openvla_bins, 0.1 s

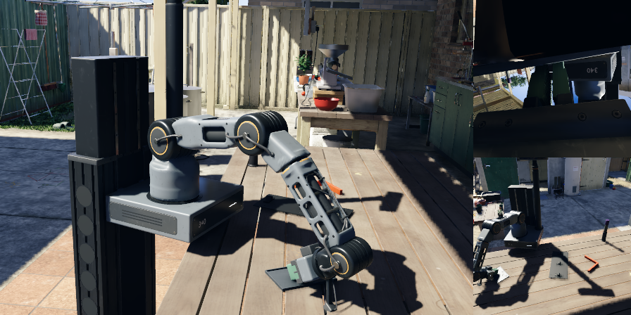R 142 271 1159, -51 34 79, -81 12 -57, 6. Base. Camera 571, 3 -97 -25

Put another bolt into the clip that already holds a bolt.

129 123 128 126 128 129 0 128 128 128
